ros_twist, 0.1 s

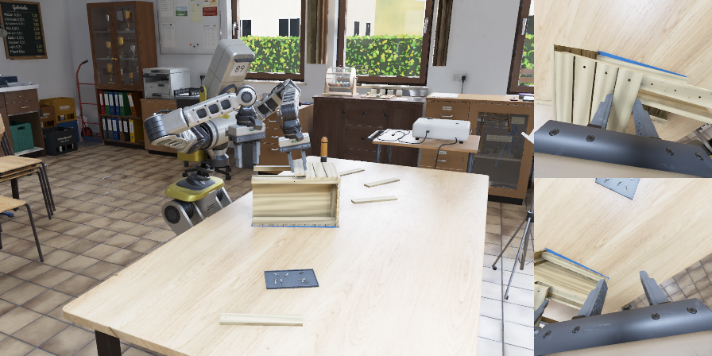R 381 -369 292, 0 0 -100, -42 -91 0, 57. L 448 -99 212, 16 8 -98, -89 -42 -18, 36. Base. Camera 1053 -1594 662, -42 86 -29, 90 44 0

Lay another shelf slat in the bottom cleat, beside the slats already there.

right_twist: {linear: {x: 0.000, y: 0.000, z: 0.000}, angular: {x: 0.00, y: 0.00, z: 0.00}}
right_gripper: {position: 0.057}
left_twist: {linear: {x: -0.004, y: 0.000, z: -0.015}, angular: {x: -0.01, y: 0.04, z: 0.00}}
left_gripper: {position: 0.000}
cmd_vel: {linear: {x: 0.000, y: 0.000}, angular: {z: 0.00}}
